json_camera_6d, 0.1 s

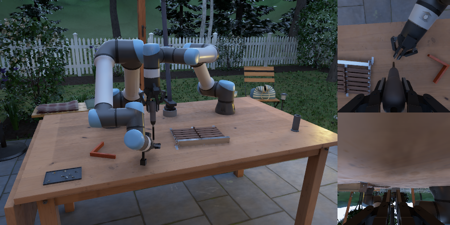R -89 167 1256, 17 22 96, -98 -7 19, 11. L -78 -26 1230, 1 95 31, -96 9 -25, 34. Camera 612, 1 -95 -32
{"right": {"position": [-0.089, 0.167, 1.256], "rotation": [-0.107, 0.974, -0.201, -0.979, -0.068, 0.192], "gripper": 0.011}, "left": {"position": [-0.078, -0.026, 1.230], "rotation": [0.269, 0.297, -0.916, -0.963, 0.089, -0.254], "gripper": 0.034}}

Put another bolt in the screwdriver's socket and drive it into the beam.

{"right": {"position": [-0.102, 0.171, 1.238], "rotation": [-0.118, 0.961, -0.249, -0.978, -0.070, 0.196], "gripper": 0.011}, "left": {"position": [-0.063, -0.041, 1.257], "rotation": [0.230, 0.301, -0.926, -0.973, 0.077, -0.217], "gripper": 0.024}}
